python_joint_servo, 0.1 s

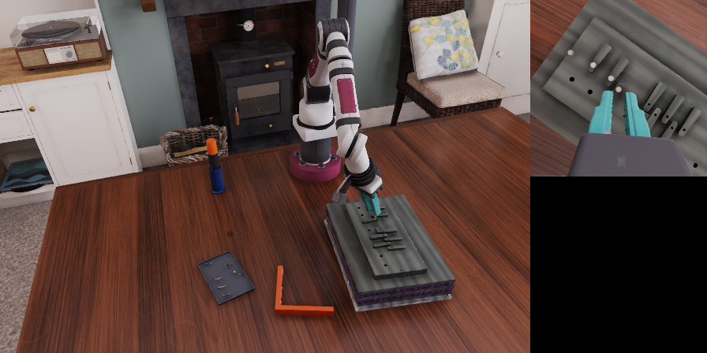R joints 10 36 94 0 76 -156, 393 10 896, -15 36 -92, 92 39 1, 12. Camera 1127 -416 1604, -79 17 -59, 25 97 -5
arm.servo_j([0.179, 0.628, 1.635, -0.003, 1.331, -2.730])
arm.gripper.move(0.012)

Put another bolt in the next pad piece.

arm.servo_j([0.183, 0.626, 1.634, -0.002, 1.332, -2.726])
arm.gripper.move(0.016)
